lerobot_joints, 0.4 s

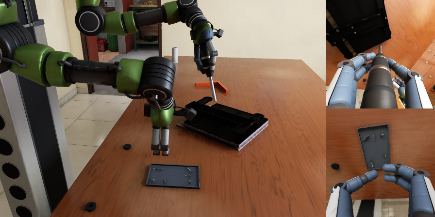R joints -5 -9 94 40 -86 88, 390 -125 99, 0 -1 -100, 7 -100 1, 9, tips 0 -14 130, 12 13 131, -12 13 131. L joints 14 -8 109 59 -77 109, 490 173 242, 23 -32 -92, 51 -77 39, 20, tips 0 19 145, 12 -19 146, -12 -16 145. Torso joints 783. Base. Camera 518 -727 511, -18 89 -42, 98 20 -2
{"right_j1.pos": -4.6, "right_j2.pos": -9.1, "right_j3.pos": 94.3, "right_j4.pos": 40.0, "right_j5.pos": -85.9, "right_j6.pos": 87.6, "right_grip.pos": 7, "right_thumb_x.pos": 0.0, "right_thumb_y.pos": -13.9, "right_thumb_z.pos": 129.7, "right_index_x.pos": 11.5, "right_index_y.pos": 12.6, "right_index_z.pos": 130.7, "right_middle_x.pos": -11.5, "right_middle_y.pos": 12.7, "right_middle_z.pos": 130.7, "left_j1.pos": 13.6, "left_j2.pos": -7.9, "left_j3.pos": 109.3, "left_j4.pos": 58.9, "left_j5.pos": -76.8, "left_j6.pos": 108.9, "left_grip.pos": 16, "left_thumb_x.pos": 0.0, "left_thumb_y.pos": 19.2, "left_thumb_z.pos": 145.1, "left_index_x.pos": 11.5, "left_index_y.pos": -19.3, "left_index_z.pos": 145.6, "left_middle_x.pos": -11.5, "left_middle_y.pos": -16.1, "left_middle_z.pos": 145.5, "t1.pos": 783.3, "forward.pos": 0.0, "left.pos": 0.0, "turn_left.pos": 0.0}

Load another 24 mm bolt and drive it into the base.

{"right_j1.pos": -4.5, "right_j2.pos": -9.4, "right_j3.pos": 91.2, "right_j4.pos": 40.7, "right_j5.pos": -81.0, "right_j6.pos": 87.8, "right_grip.pos": 8, "right_thumb_x.pos": 0.0, "right_thumb_y.pos": -13.3, "right_thumb_z.pos": 129.6, "right_index_x.pos": 11.5, "right_index_y.pos": 12.1, "right_index_z.pos": 130.6, "right_middle_x.pos": -11.5, "right_middle_y.pos": 12.1, "right_middle_z.pos": 130.6, "left_j1.pos": 11.4, "left_j2.pos": -20.5, "left_j3.pos": 113.6, "left_j4.pos": 83.4, "left_j5.pos": -57.2, "left_j6.pos": 103.8, "left_grip.pos": 4, "left_thumb_x.pos": 0.0, "left_thumb_y.pos": -12.6, "left_thumb_z.pos": 129.0, "left_index_x.pos": 11.5, "left_index_y.pos": 7.8, "left_index_z.pos": 132.6, "left_middle_x.pos": -11.5, "left_middle_y.pos": 5.9, "left_middle_z.pos": 135.2, "t1.pos": 783.5, "forward.pos": 0.0, "left.pos": 0.2, "turn_left.pos": 0.0}
